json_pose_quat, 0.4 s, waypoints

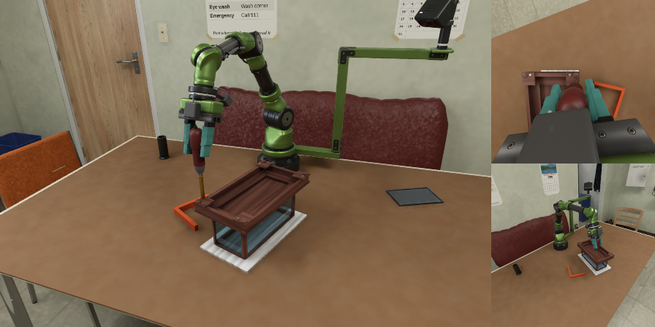R 525 -62 291, 34 -4 -94, -13 -99 -1, 39. Camera 1206 332 625, -84 -33 -43, -35 94 -3
{"arm": {"position": [0.525, -0.062, 0.291], "rotation": [0.007, 0.983, -0.065, 0.174], "gripper": 0.039}}

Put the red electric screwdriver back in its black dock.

{"arm": {"rotation": [0.006, 0.983, -0.065, 0.172], "gripper": 0.029}}
